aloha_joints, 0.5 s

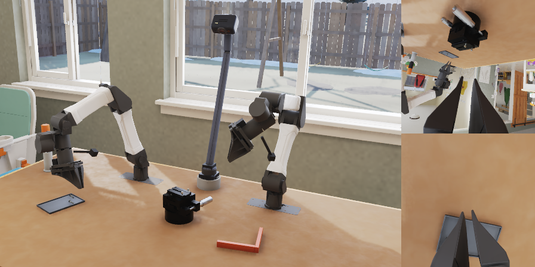R joints -21 17 96 64 72 58, 402 -341 89, 15 27 -95, 97 17 20, 12. L joints 6 -35 112 67 48 -43, 248 187 235, 36 -71 -60, 89 45 0, 17. Camera 1555 667 728, -87 -40 -28, -42 91 2
[0.111, -0.605, 1.960, 1.163, 0.840, -0.753, 0.22, -0.375, 0.305, 1.673, 1.123, 1.264, 1.008, 0.16]

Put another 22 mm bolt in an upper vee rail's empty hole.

[0.111, -0.605, 1.960, 1.163, 0.840, -0.753, 0.22, -0.546, 0.440, 1.595, 1.205, 1.243, 1.127, 0.16]
